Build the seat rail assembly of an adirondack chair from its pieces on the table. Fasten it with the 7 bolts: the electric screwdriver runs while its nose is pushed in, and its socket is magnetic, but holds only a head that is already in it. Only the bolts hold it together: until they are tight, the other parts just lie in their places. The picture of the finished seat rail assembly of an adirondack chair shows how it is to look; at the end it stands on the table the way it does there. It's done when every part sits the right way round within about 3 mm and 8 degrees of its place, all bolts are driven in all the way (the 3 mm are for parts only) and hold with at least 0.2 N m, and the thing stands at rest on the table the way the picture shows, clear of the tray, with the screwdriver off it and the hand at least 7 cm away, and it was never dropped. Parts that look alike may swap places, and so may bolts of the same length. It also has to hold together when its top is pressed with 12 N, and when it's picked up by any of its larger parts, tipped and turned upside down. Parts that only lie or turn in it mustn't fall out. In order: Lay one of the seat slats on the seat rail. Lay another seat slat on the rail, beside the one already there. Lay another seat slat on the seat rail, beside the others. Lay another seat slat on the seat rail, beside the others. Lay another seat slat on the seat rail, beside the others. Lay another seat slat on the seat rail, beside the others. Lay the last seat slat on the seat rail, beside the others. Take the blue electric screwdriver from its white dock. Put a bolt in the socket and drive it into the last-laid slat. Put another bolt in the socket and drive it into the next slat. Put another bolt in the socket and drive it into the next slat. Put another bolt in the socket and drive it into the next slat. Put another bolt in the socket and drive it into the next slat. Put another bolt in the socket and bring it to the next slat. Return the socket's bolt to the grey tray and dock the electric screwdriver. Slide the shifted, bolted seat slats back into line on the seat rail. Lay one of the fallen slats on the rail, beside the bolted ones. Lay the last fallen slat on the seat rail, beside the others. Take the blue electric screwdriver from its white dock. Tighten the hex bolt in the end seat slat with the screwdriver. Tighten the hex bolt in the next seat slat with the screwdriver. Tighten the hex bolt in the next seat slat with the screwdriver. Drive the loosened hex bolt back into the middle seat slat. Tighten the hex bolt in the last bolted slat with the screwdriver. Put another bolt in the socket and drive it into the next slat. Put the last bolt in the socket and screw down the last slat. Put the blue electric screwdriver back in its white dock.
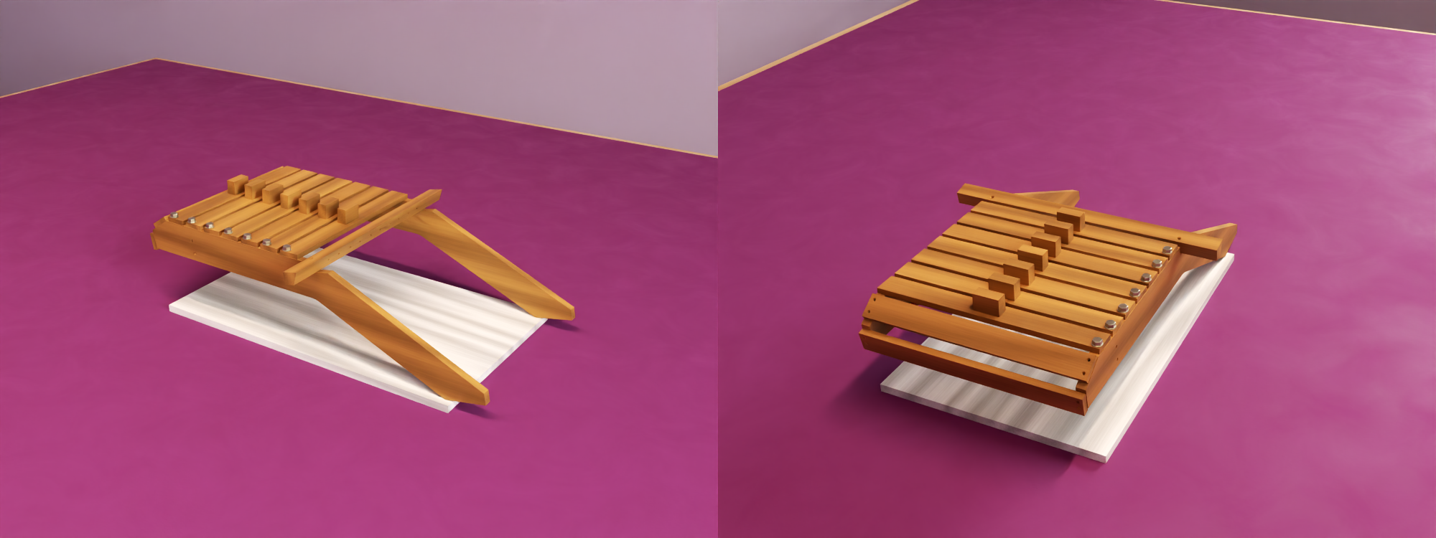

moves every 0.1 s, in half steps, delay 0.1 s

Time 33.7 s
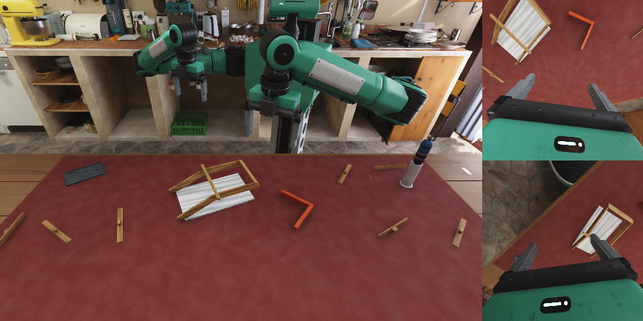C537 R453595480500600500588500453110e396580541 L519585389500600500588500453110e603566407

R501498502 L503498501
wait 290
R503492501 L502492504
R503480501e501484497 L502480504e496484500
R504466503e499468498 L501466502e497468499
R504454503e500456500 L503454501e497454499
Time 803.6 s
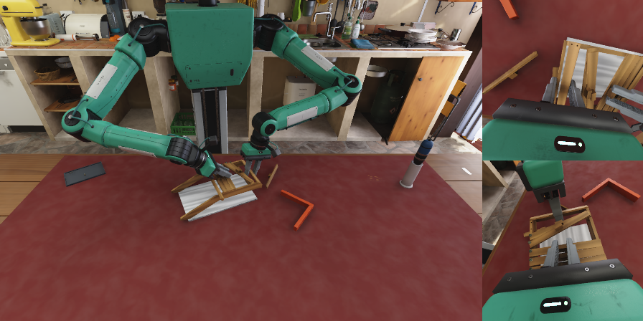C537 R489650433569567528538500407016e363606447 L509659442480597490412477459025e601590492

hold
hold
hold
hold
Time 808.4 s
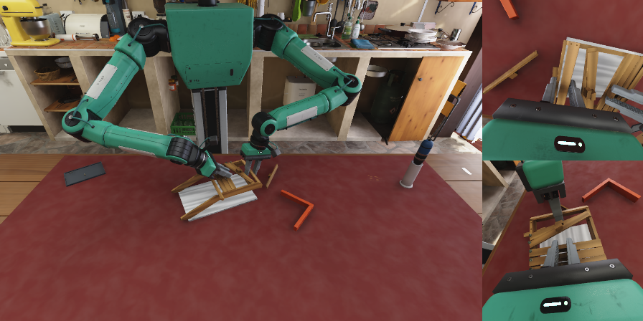C537 R490650433569567528538500407016e364606446 L509659442480597490411478459025e601590491

hold
hold
hold
hold
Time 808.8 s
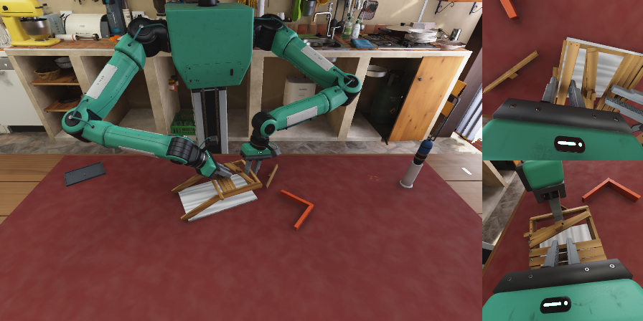C537 R490650433569567528538500407016e364606446 L509659442480597490411478459025e601590491

hold
hold
hold
hold
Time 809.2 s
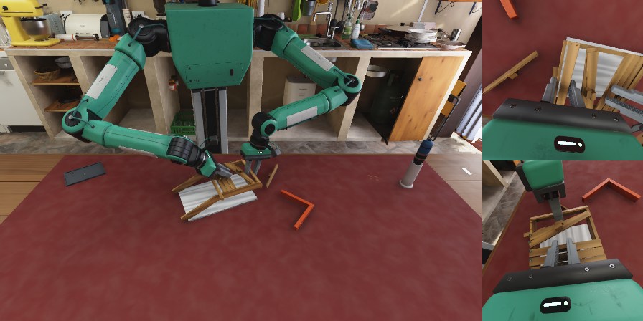C537 R490650433569567528538500407016e364606446 L510659442480597490411478459025e601590491

hold
hold
hold
hold
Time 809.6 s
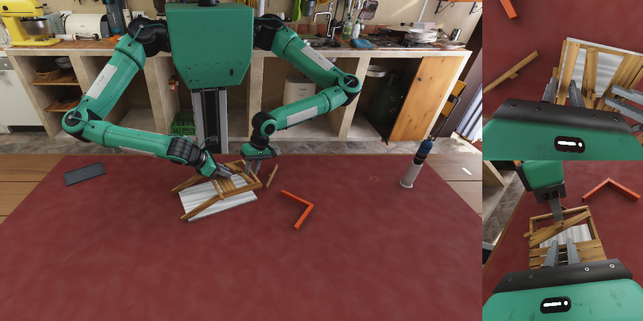C537 R490650433569567528538500407016e364606446 L510659442480597490411478459025e601590491

hold
hold
hold
hold
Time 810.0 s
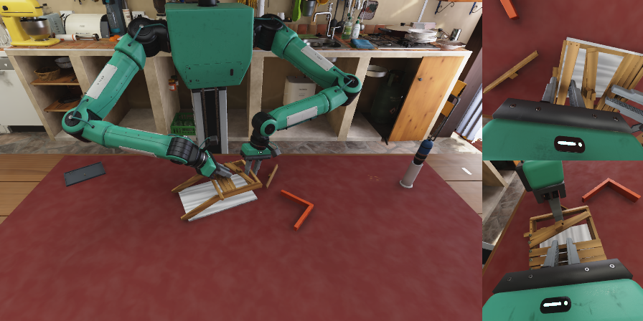C537 R490650433569567528538500407016e364606446 L510659442480597490411478459025e601590491

hold
hold
hold
hold
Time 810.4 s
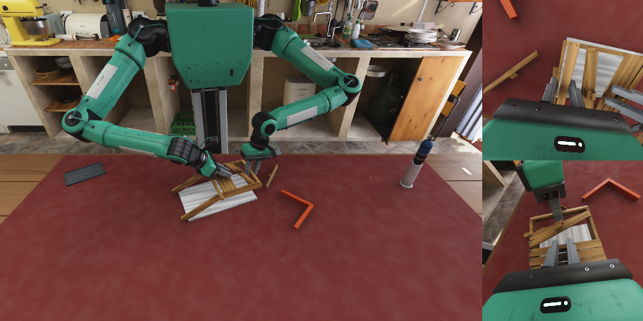C537 R490650433569567528538500407016e364606446 L510659442480597490411478459025e601590491

hold
R507504505
hold
hold
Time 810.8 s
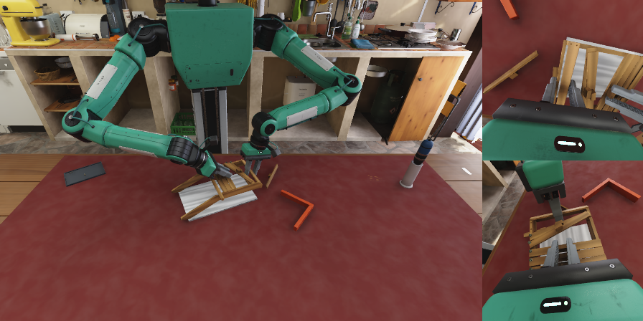C537 R490650433569567528538500407016e364606446 L510659442480597490411478459025e601590491

hold
hold
hold
hold
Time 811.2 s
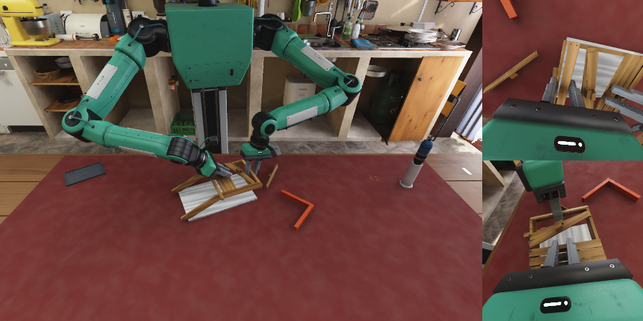C537 R490650433569567528538500407016e364606446 L510659442480597490411478459025e601590491

hold
hold
hold
hold
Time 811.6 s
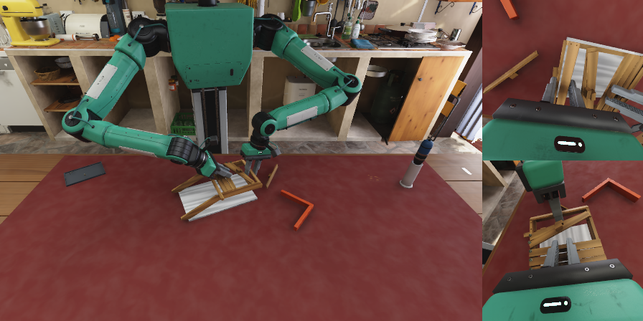C537 R490650433569567528538500407016e364606446 L510659442480597490411478459025e601590491

R508504507
R510506506
R511506508
hold
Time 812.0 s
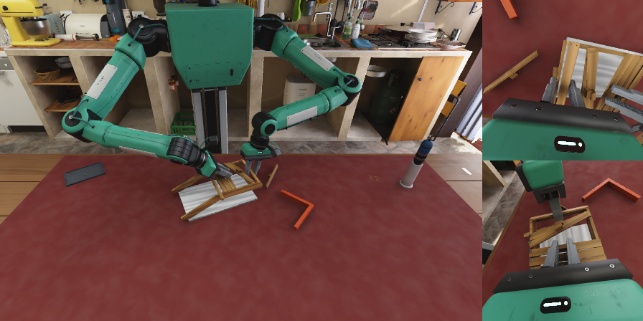C537 R490650434569567529538500408016e364606446 L510659442480598490411478459025e601590491

hold
hold
hold
hold
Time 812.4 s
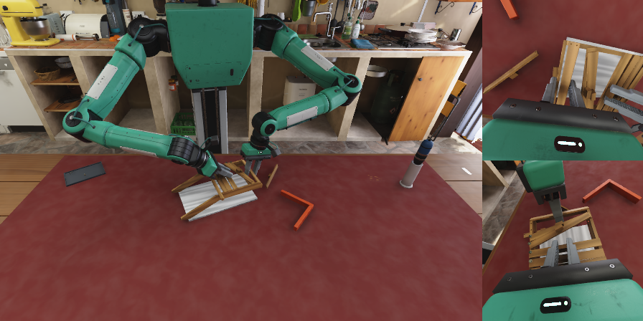C537 R490650434569567529539500408016e364606446 L510659442480597490411478459025e601590491

hold
hold
hold
hold
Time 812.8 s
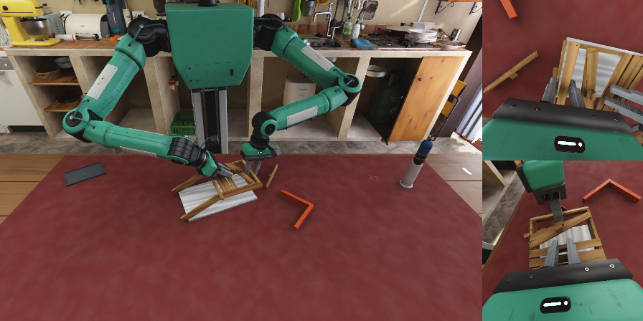C537 R490650434569567529539500408016e364606446 L510659442480597490411478459025e601590491

hold
hold
hold
hold
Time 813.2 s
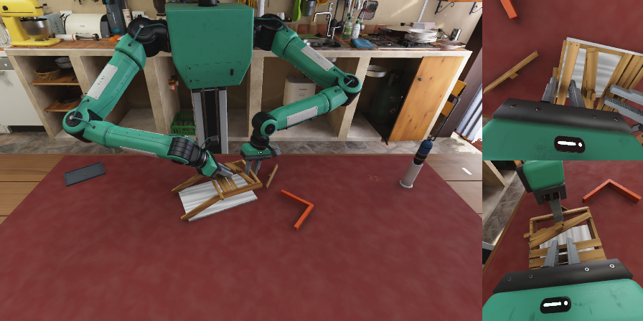C537 R490650434569567529539500408016e364606446 L510659442480597490411478459025e601590491

R505506506
hold
hold
hold
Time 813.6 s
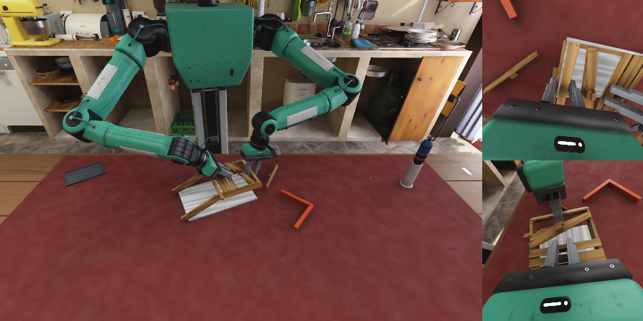C537 R490650434569567529539500408016e364606446 L510659442480597490411478459025e601590491

hold
hold
hold
hold
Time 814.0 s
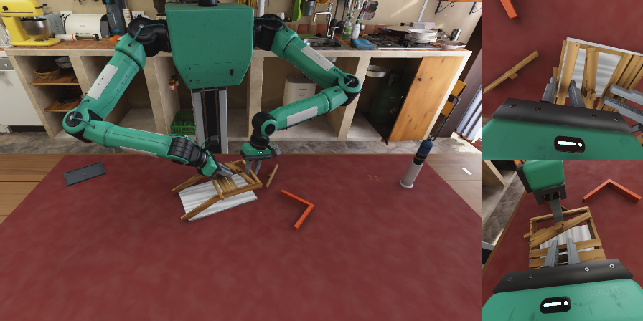C537 R490650434569567529539500408016e364606446 L510659442480597490411478459025e601590491

hold
hold
hold
hold
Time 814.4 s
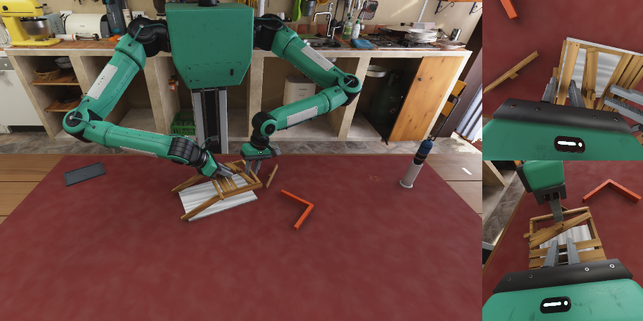C537 R490650434569567529539500408016e364606446 L510659442480597490411478459025e601590491

hold
hold
hold
hold
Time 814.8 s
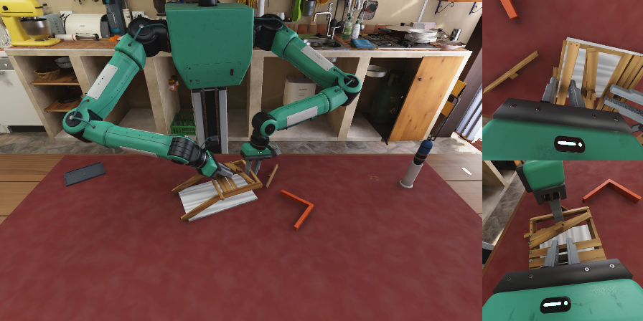C537 R490650434569567529539500408016e364606446 L510659442480597490411478459025e601590491

hold
hold
hold
hold
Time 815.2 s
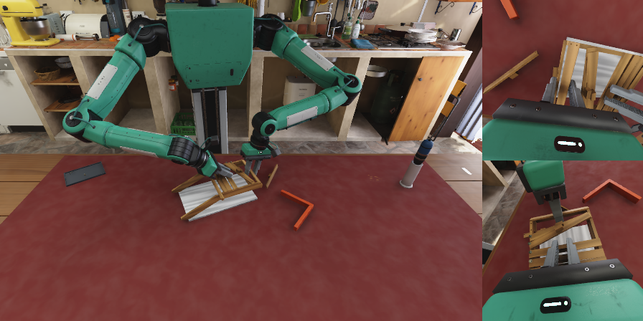C537 R490650434569567529538500408016e364606446 L510659442480597490411478459025e601590491

hold
hold
hold
hold
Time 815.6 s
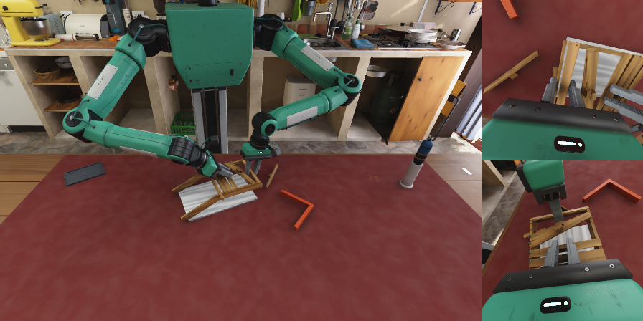C537 R490650434569567529538500408016e364606446 L510659442480598490411478459025e601590491

hold
hold
hold
hold
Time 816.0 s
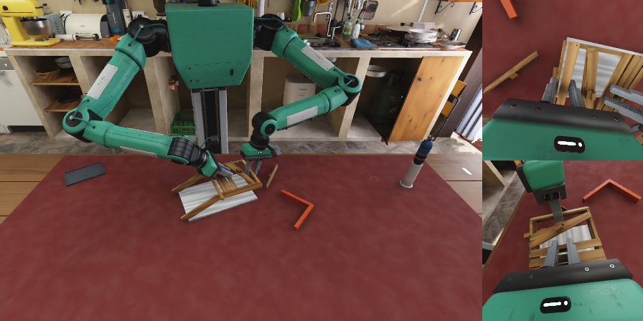C537 R490650434569567529538500408016e364606446 L510659442480598490411478459025e601590491

hold
hold
hold
hold
